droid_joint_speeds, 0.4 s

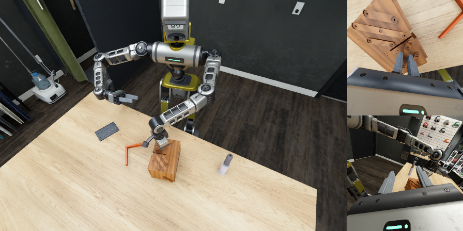R joints 47 73 -57 105 -10 61 -127, 391 -172 325, 0 100 0, 87 0 50, 56. L joints 88 4 -97 50 -87 84 2, 560 31 167, -1 0 -100, -69 -72 1, 13. Torso joints 426. Base. Camera 969 240 1000, -60 -18 -78, -25 97 -3

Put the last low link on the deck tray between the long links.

[0.00, 0.00, 0.00, 0.00, 0.00, 0.00, 0.00, 0.49, 0.00, 0.08, -0.01, 0.08, -0.01, -0.01, 0.00, 1.00, 0.000, 0.000, 0.000, 0.000]
